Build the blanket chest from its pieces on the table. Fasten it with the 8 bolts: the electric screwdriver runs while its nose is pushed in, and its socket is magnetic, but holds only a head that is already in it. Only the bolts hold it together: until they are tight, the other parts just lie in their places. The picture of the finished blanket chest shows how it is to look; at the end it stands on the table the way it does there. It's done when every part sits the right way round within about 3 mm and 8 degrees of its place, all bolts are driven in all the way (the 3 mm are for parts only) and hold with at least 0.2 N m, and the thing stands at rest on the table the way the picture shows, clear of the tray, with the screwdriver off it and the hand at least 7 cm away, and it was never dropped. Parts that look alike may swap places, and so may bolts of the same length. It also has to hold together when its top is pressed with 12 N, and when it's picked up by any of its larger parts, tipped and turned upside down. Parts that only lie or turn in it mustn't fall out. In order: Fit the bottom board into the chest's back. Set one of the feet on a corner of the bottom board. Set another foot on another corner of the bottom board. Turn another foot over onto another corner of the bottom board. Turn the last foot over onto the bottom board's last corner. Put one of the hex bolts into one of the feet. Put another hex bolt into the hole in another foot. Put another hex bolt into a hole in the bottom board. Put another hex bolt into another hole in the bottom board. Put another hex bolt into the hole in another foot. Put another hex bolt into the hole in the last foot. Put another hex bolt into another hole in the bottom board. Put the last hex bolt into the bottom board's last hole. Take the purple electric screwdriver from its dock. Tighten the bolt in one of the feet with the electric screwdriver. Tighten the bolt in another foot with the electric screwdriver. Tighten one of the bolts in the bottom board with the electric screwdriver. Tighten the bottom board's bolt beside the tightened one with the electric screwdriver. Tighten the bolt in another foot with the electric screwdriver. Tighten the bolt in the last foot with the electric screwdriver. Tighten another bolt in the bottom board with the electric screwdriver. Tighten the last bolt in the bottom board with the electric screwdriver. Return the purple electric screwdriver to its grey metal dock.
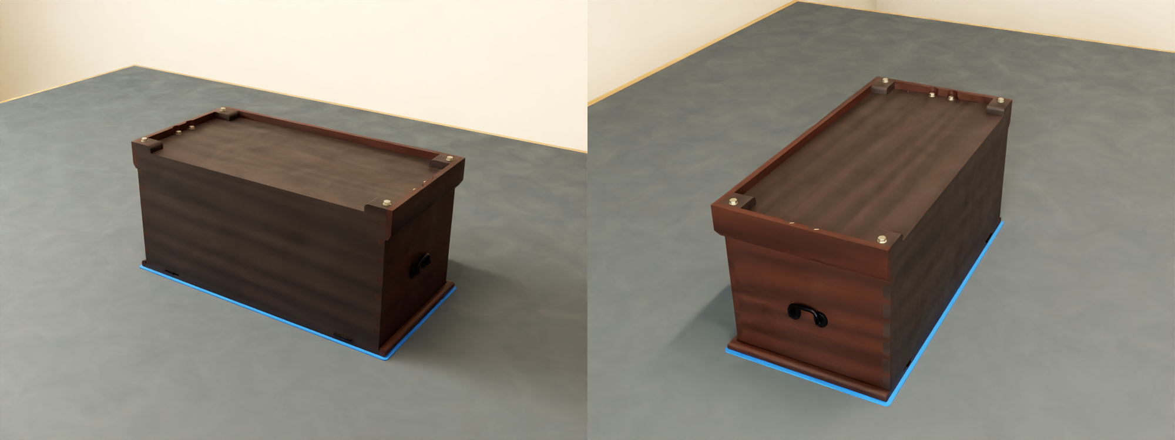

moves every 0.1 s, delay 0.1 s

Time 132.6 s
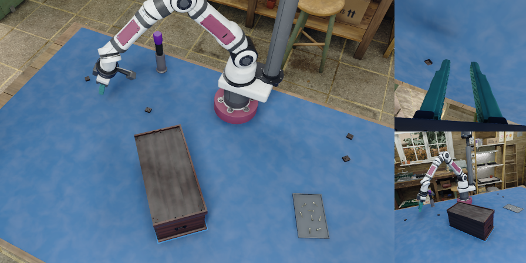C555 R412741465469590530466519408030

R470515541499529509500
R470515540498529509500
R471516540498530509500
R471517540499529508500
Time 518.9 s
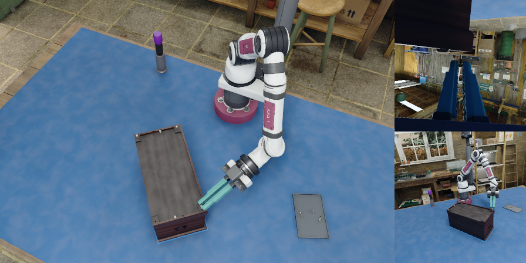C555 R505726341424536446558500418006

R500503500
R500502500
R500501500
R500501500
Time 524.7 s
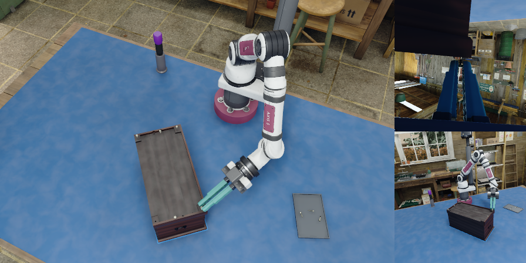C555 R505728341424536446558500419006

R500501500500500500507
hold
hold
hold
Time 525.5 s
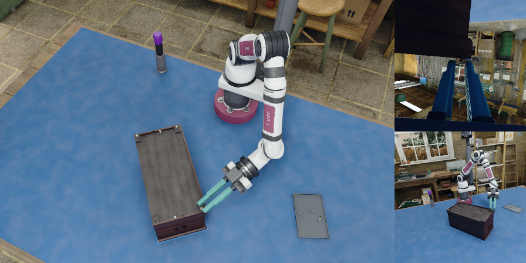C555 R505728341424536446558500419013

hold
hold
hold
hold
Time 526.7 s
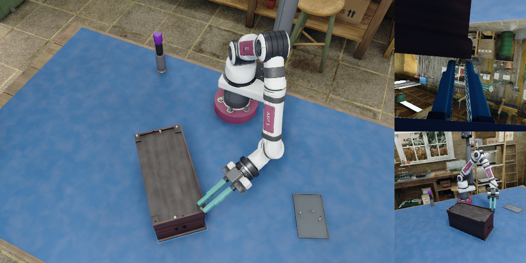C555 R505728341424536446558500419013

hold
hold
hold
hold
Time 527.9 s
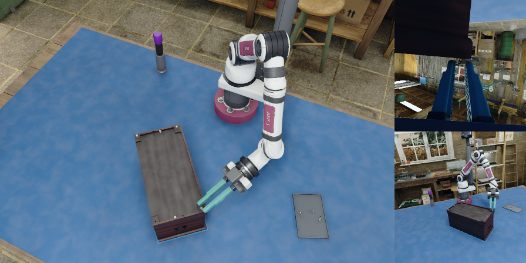C555 R505728341424536446558500419013

hold
hold
hold
hold
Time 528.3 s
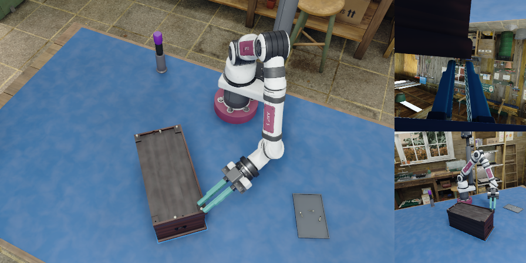C555 R505728341424536446558500419013

hold
hold
hold
hold
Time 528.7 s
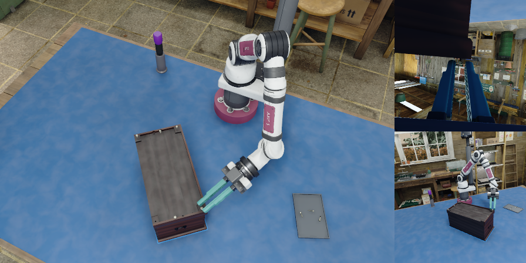C555 R505728341424536446558500419013

hold
hold
hold
hold
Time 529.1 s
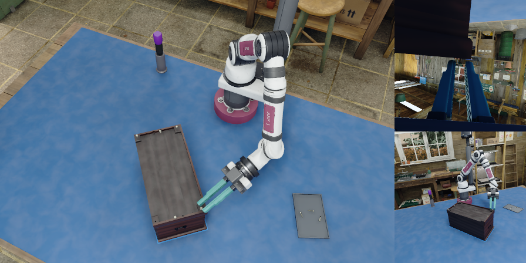C555 R505728341424536446558500419013

hold
hold
hold
hold
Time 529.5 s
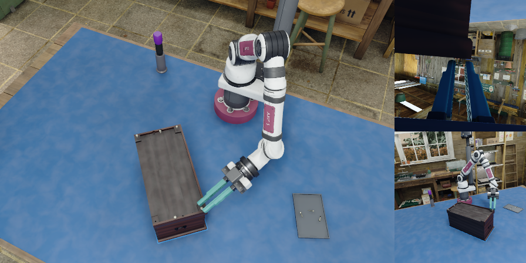C555 R505728341424536446558500419013

hold
hold
hold
hold
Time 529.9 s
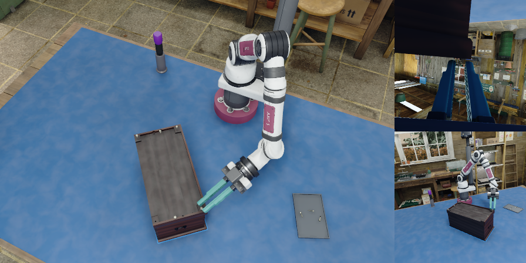C555 R505728341424536446558500419013

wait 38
R501496500
R502487500
R511484501
R527490504
R540498506500501500500
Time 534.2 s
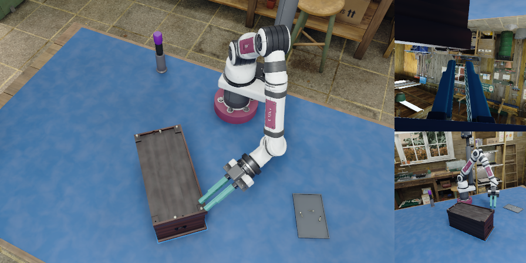C555 R509723342424536446558500419013

R546506507501502498500
R548512506503505495500
R549515505506510490500
R550518506508514486500
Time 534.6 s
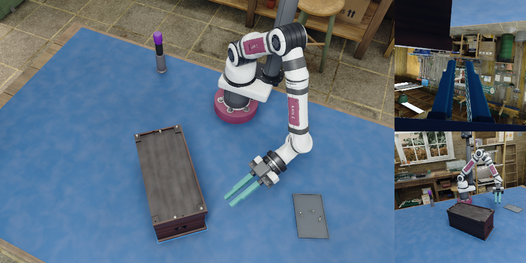C555 R528726345423542452553500415013

R549519506508516483500
R549519506508516482500
R550519507507516481500
R549520507505516480500
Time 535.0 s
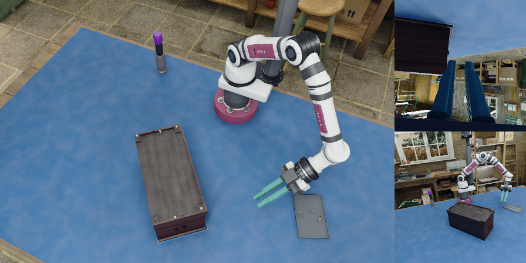C555 R550734348427564475532500405013

R548521507504516480500
R547522507503516480500
R546524507502517479500
R545525506501517479500
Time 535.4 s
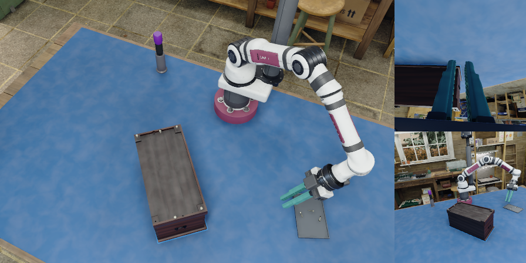C555 R567742351442581493511499401013

R544524506499517479500
R541524505498516480500
R536523504498514483500
R528522503498510487500
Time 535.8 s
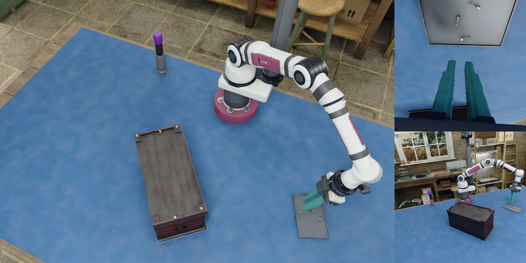C555 R586753354467594504487500401013

R519522502498506491500
R511520501499503495500
R505516500
R501511499
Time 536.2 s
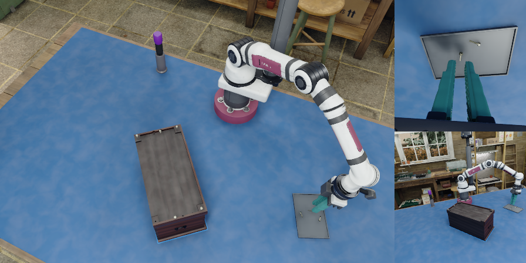C555 R595763356480598505476500403013

R500505499
hold
hold
hold
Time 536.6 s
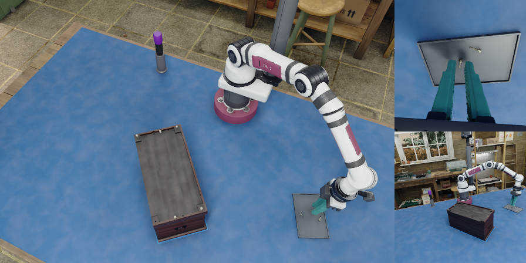C555 R595765355480598505476500403013

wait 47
R500503500
R501506500
R501507500
R500506500
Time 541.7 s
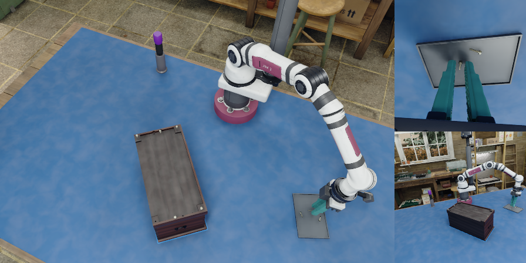C555 R596767355480598505476500403013

R500505499
R499504500
R499503500
hold
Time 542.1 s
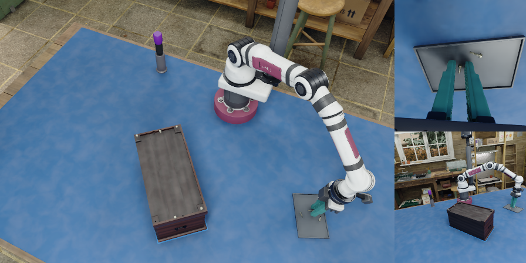C555 R595769355480598505476500403013

hold
R501501500500500500487
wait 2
R500501500
hold
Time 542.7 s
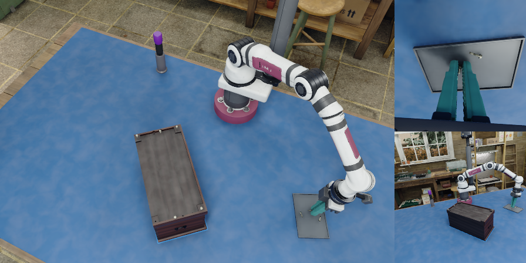C555 R596769355480598505476500403006

hold
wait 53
R499497499
R499488499
R493478496499502498500
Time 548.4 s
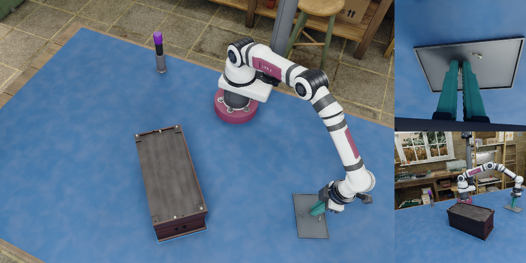C555 R595767355480598505476500403006

R482473491498504493500
R471473487497508488500
R464473486495511484500
R460475485493513481500
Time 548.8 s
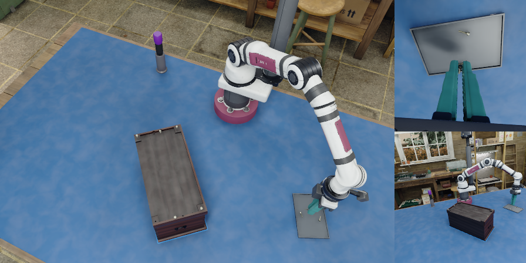C555 R586757351494600502468500405006

R456477484491514481500
R454479485490513482500
R455479487490513483500
R456479488489513483500
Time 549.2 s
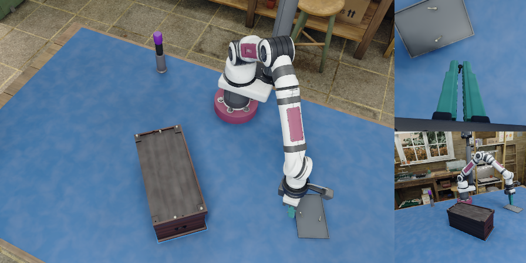C555 R568747344522597487450499413006

R455480488489513484500
R453481488488513485500
R452481489487512485500
R451482490486512486500
